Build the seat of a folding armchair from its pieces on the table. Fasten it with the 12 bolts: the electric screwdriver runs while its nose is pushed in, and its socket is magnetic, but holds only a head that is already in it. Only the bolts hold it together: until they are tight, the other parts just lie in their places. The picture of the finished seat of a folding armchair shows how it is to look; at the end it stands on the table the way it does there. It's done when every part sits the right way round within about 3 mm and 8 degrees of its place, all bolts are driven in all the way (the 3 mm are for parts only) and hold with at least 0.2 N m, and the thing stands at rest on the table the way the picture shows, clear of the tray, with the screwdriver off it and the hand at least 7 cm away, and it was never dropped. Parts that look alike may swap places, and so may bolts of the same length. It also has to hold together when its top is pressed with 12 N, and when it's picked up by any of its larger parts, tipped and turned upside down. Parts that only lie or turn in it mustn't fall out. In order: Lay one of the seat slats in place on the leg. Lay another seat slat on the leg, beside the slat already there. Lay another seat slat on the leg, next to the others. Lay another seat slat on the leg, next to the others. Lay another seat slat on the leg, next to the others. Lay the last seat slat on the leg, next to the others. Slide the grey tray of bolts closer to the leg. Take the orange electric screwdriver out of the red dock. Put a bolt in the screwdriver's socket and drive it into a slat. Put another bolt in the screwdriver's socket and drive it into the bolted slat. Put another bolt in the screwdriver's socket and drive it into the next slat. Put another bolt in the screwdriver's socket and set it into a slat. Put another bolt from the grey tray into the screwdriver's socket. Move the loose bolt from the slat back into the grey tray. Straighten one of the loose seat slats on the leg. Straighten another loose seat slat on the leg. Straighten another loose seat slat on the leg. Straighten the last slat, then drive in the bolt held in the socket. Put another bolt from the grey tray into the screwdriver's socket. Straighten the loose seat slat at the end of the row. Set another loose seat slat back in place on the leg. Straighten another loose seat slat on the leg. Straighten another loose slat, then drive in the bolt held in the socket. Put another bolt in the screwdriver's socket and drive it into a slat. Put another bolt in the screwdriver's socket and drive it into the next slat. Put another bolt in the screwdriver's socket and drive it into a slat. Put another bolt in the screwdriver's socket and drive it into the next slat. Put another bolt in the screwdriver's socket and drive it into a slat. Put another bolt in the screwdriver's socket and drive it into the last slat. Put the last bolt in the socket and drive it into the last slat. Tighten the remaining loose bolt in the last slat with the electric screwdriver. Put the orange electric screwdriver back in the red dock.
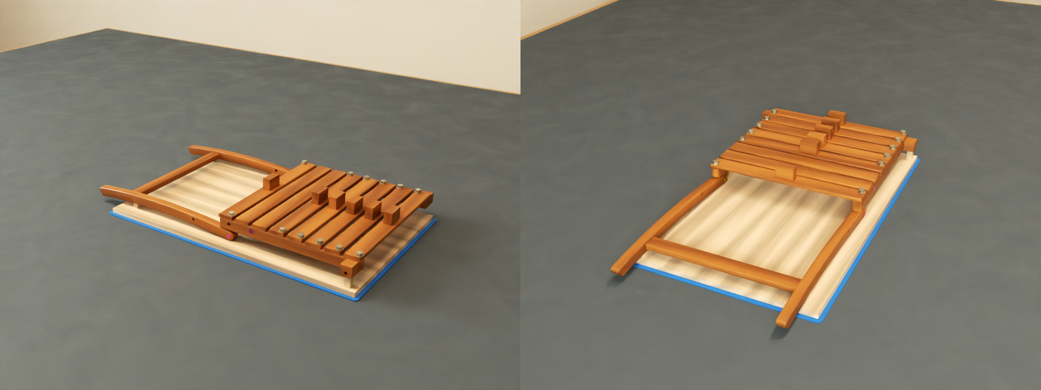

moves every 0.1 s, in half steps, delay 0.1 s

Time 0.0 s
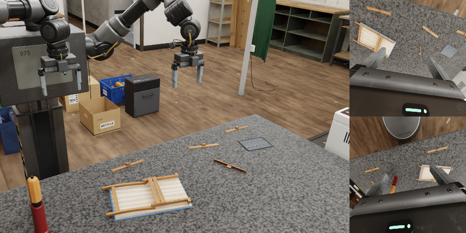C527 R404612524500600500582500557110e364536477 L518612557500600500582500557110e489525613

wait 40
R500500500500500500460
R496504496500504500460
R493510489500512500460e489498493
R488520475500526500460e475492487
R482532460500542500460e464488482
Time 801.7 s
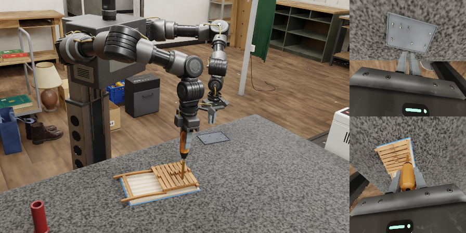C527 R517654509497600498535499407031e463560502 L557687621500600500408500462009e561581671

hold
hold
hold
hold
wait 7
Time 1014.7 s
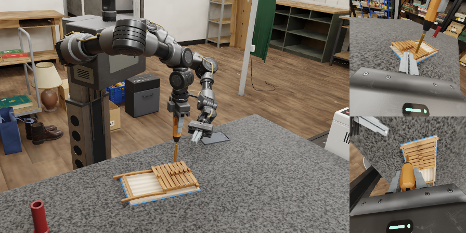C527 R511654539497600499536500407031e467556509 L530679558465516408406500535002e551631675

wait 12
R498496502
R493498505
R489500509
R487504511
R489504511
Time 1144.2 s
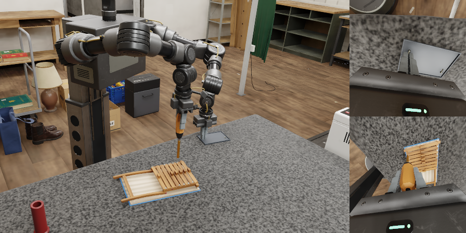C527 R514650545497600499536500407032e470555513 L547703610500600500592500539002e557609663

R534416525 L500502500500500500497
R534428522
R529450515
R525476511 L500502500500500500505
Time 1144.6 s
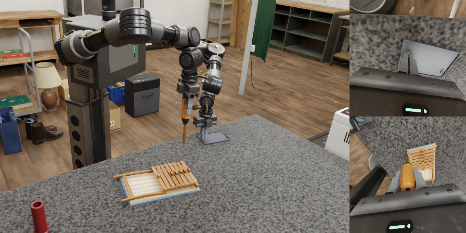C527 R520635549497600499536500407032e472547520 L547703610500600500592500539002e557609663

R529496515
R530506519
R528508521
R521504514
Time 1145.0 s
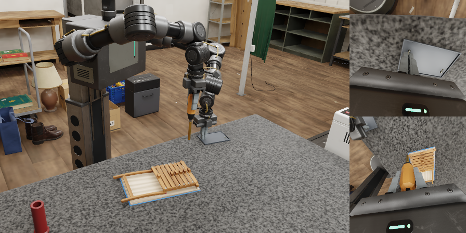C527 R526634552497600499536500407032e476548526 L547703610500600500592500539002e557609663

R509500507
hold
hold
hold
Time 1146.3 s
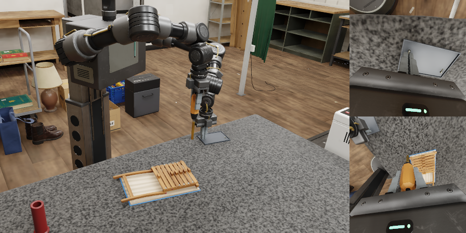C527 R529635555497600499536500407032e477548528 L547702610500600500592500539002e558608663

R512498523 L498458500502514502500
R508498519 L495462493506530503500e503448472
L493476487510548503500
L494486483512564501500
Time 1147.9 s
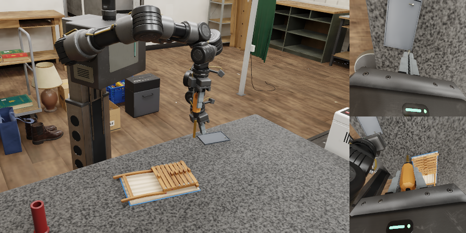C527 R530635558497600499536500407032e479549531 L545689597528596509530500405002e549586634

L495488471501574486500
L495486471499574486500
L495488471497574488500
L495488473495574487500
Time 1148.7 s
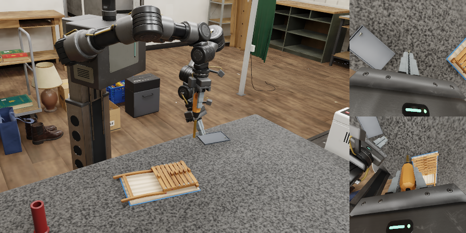C527 R530635558497600499536500407032e479549531 L543684585535587465430500429002e553583642

L484490460476570483500
L482488456469568485500
L478492456463564486500
L479490450455562489500e513594612
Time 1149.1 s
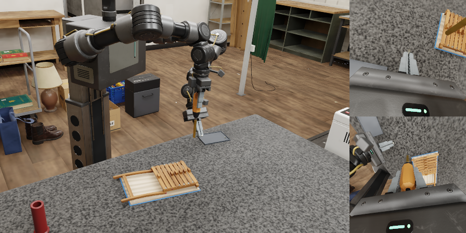C527 R530635558497600499536500407032e479548532 L539683576521575437405500468002e559594661

L479492448449558491500
L479494446444554494500
L477494445442552500500
L477494449443550504500
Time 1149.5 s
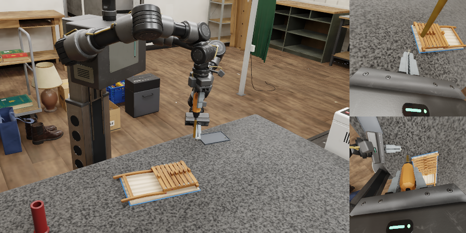C527 R530635558497600498536499407032e479548532 L535681565495548412400499506002e558612674

L476492455447548509500
L479494466457540510500
L484494478469528507500
L491496489483514504500
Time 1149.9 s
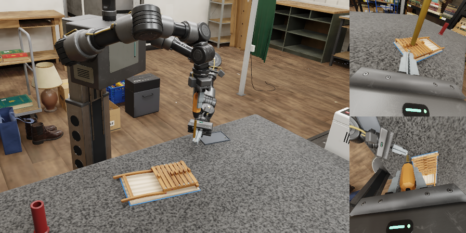C527 R530635558497600499536500407032e479548532 L532680558470521407405500531002e554622672

L494496495492506503500
hold
hold
hold
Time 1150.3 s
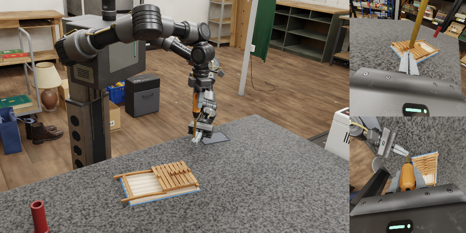C527 R530635558497600499536500407032e479548532 L531680558466516407406500535002e552626670

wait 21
R500500500
R500506500
R502510500
R502510498
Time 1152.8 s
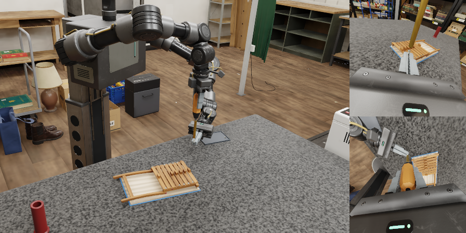C527 R531636558497600499536500407032e480549532 L531680558466516407406500535002e552626670

R502508498
R500504498
R500502502
R500500504
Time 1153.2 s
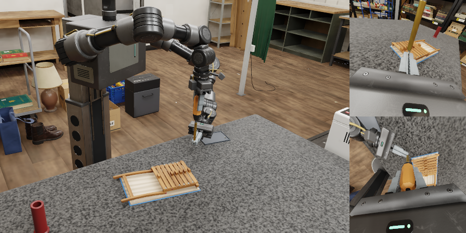C527 R531638558497600499536500407032e480550531 L531680558466516407406500535002e552626670

hold
R498498502
R498498498
R500498496
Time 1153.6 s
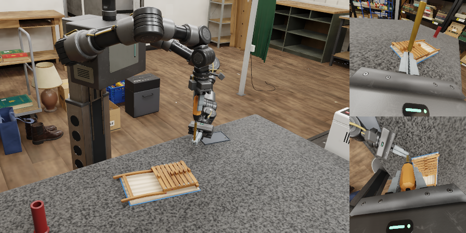C527 R531638558497600499536500407032e480550531 L531680558466516407406500535002e552626670

hold
R502498502
R497498506
R494500503
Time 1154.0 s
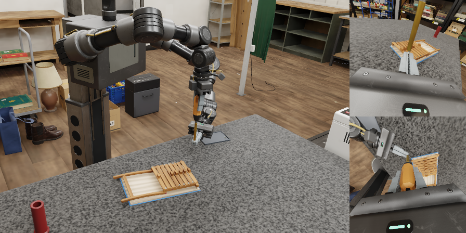C527 R531638558497600498536499407032e480550532 L531680558466516407406500535002e552626670

R494500497
R501500492
R505500494
R504500502
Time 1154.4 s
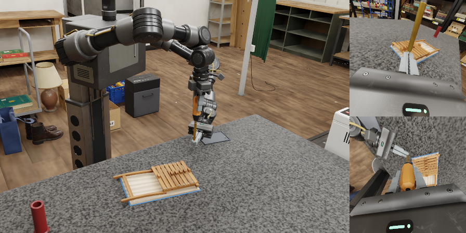C527 R531638557497600500536501407032e480551531 L531680557466516407406500535002e552626670

R499500508
R498500504
R498500498
R501500490
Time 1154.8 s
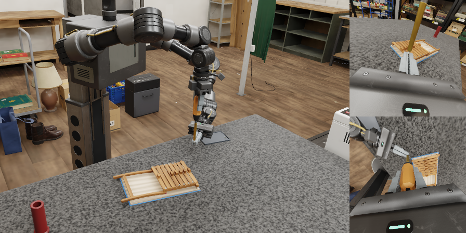C527 R531638558497600499536500407032e480550531 L531680558466516407406500535002e552626670

R503502490
hold
hold
hold
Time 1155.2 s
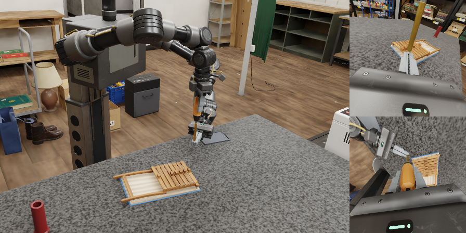C527 R531638557497600500536501407032e480551531 L531680557466516407406500535002e552626670

R500500498
hold
hold
hold
L498496502
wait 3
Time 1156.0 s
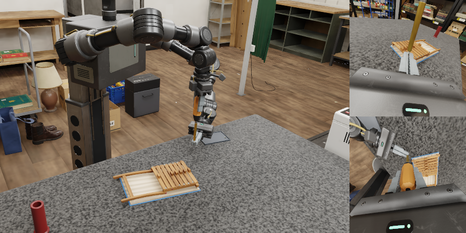C527 R531638557496600500536501407032e480551531 L531680557466516407406500535002e552626670

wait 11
R500502504
R497502508
R497506506
R498510504
R498510500
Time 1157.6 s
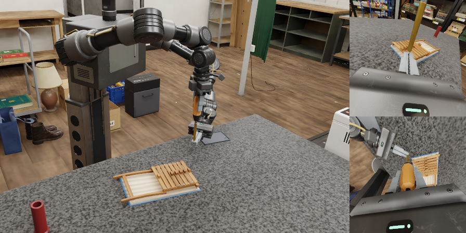C527 R531638558497600499536500407032e480551531 L531680558466516408406500535002e552626670

R498508500
L498492498490500503500
L498490498481500506500
L498488498475500510500
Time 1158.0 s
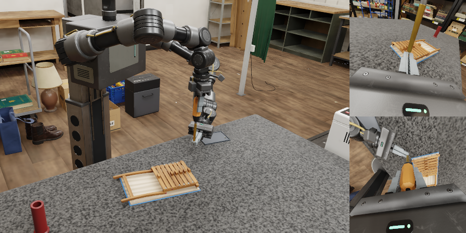C527 R531639558497600499536500407032e480551531 L530680557465513407406500535002e551629670

L498490498477500510500
L498492498485500507500
hold
R500498502
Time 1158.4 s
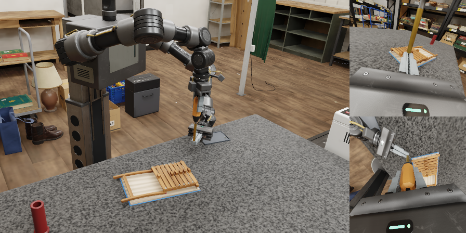C527 R531639558497600498536500407032e480551531 L530679557465500406406500535002e548635670

R500494502 L500496500498500500500
R500494502 L500496500
hold
R500500502
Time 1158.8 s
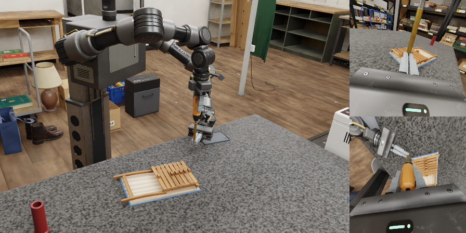C527 R531638558497600498536499407032e480550532 L530678557465500406406500535002e547635670

hold
hold
hold
hold
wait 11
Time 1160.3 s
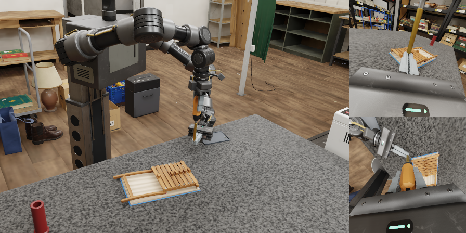C527 R531638558497600498536499407032e480550532 L530679557465500406406500535002e547635670

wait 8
L498498500500500500515
L498498500500500500510
hold
hold
hold
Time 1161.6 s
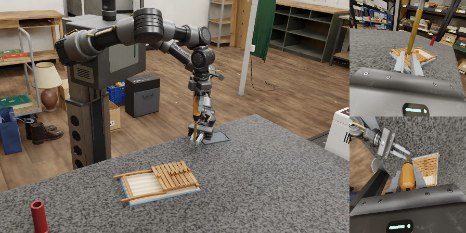C527 R531638558497600499536500407032e480551531 L530678557465500406406500535012e548635670

hold
R498492500 L502502504
R498480500 L507506513
R499474494 L514508525502500498497
R498482482 L520510540508498497505
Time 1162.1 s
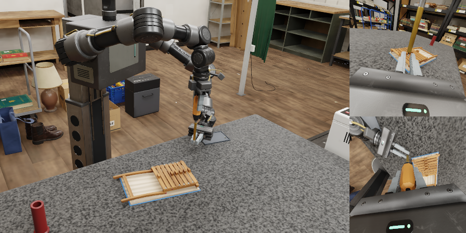C527 R531637558497600499536500407032e480550531 L531679558465500406406500535012e547635670

R498498462 L527510547521494494500
R497516433 L537510550537490488500
R497528409 L545506551552488483500
R496536399 L547506553562486482500e546382539
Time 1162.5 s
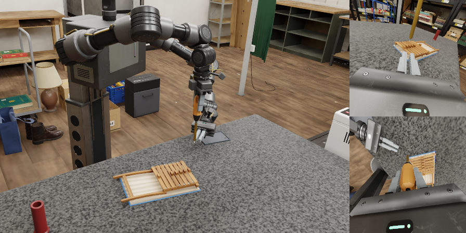C527 R531636551497600498536500407032e478550528 L536681567469514406405500531007e553627678

R498538397 L547504557566484483500
R498540399 L550506563566482483500e524396519
R500538403 L553508568566480485500
R498538415 L555514572567476489500
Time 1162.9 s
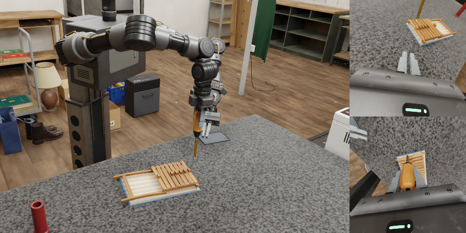C527 R530644531497600499536500407032e475555519 L546682578483555418402499520007e560605684

R497536429 L559516574565472492500
R499532450 L563518577565468496500e502446462
R499522472 L562524581562464500500
R501510490 L562530585560458504500
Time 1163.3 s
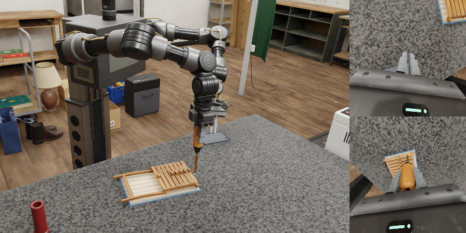C527 R530653515497600499536500407032e474561514 L559686595500588453400499498007e562588678

L562534585556456508500
L558530578549460511500
L550526567541466510500
L533524550529472509500
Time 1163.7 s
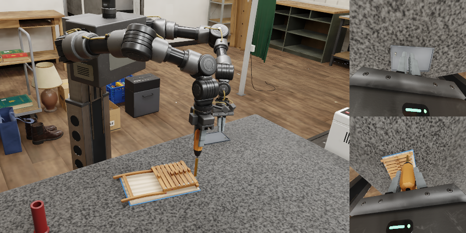C527 R531654514497600499536500407032e474561514 L570691610504599484404499474007e561586670

L519526532519482506500
L506528517
L501524506
L500514500500498500500
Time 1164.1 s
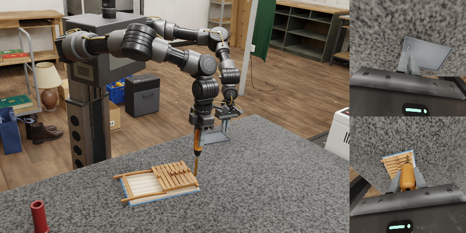C527 R531654515497600499536500407032e474561514 L575696617500600499408500461007e560589665

hold
L498500500500500500500
hold
hold
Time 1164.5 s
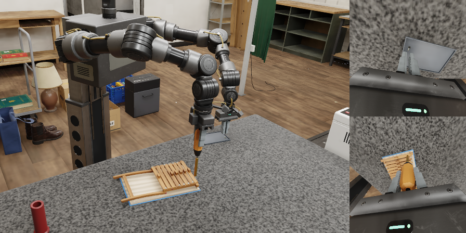C527 R531654515497600499536500407032e474561514 L575698617500600499408500460007e560591664

hold
hold
hold
hold
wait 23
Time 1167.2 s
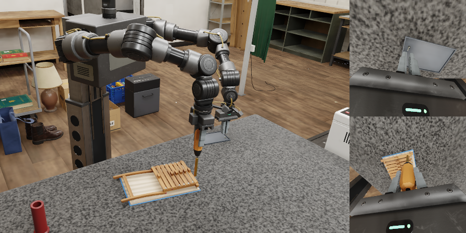C527 R531654515497600499536500407032e474561514 L575698617500600499408500461007e560591664

hold
hold
hold
hold
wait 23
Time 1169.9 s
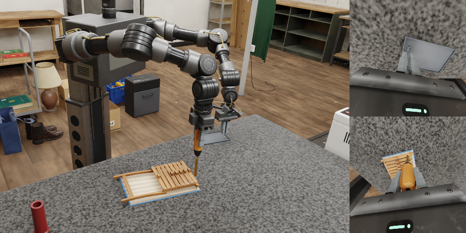C527 R531654515497600499536500407032e474561514 L575698617500600499408500461007e560591664

hold
hold
hold
hold
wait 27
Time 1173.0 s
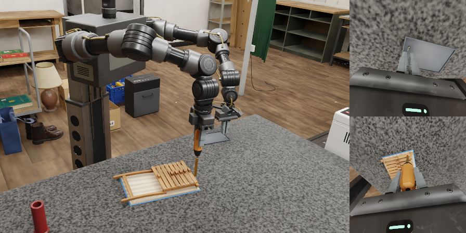C527 R531654515497600499536500407032e474561514 L575698617500600499408500461007e560591664

hold
hold
hold
hold
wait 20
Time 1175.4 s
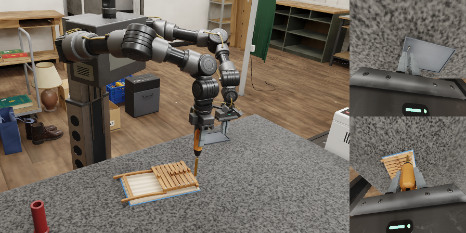C527 R531654515497600499536500407032e474561514 L575698617500600499408500461007e560591664

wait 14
L500500500
R502500496 L502506498
R507500491 L504516498
R511504489 L504520498
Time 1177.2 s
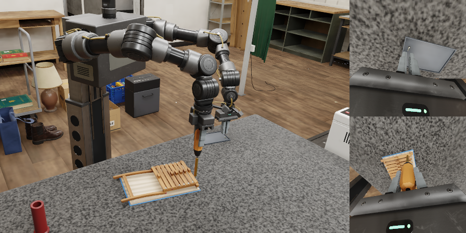C527 R531654514497600499536500407032e475562514 L575699617500600499408500461007e560592663

R511506489 L502518500
R507506491 L500514500
R503502494 L498510500
Re500512496 L496504500
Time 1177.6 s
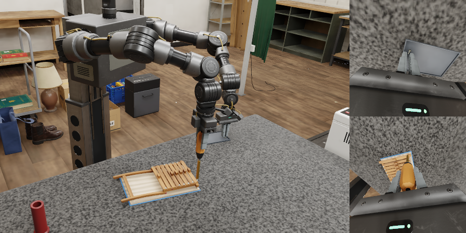C527 R533655512497600499536500407032e476563515 L575702617500600500408500461007e559594662

R498500502 L494504497
R498500500 L494506497
R496498498 L494508497
R498498496
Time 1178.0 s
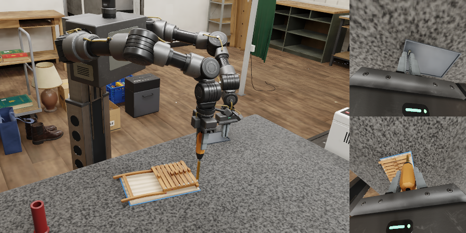C527 R533656512497600499536500407032e476565515 L575703617501600500408500460008e559594662

R500498496
R502500498
R504500500
R504500502
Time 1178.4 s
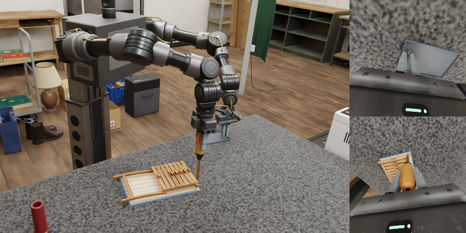C527 R533656511497600499536500407032e476565515 L575703617501600500408501460008e559594662

R502498502
R500498502
R498498500
hold
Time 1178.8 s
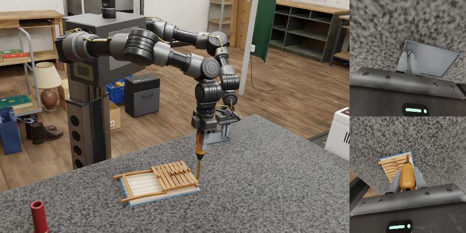C527 R533656512497600499536500407032e476565515 L575703617501600500408501460008e559594662

R498498496
R500498496
R502500498
R504500500
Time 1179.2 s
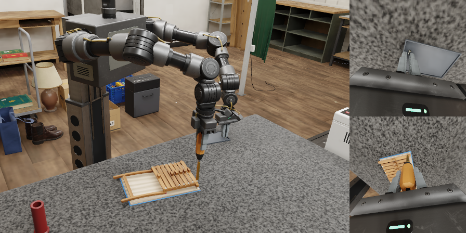C527 R533656511497600499536500407032e476565515 L575703617501600500408501460008e559594662

R502500502
R500498504
R498498504
R496498502
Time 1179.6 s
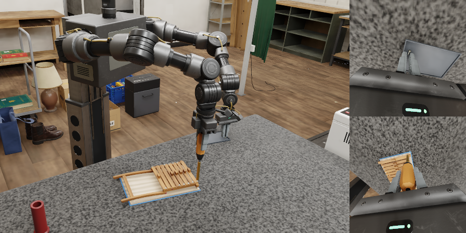C527 R533656512497600498536500407032e476565515 L575703617501600500408501460008e559594662

R496500498
R498498496
R502498496
hold
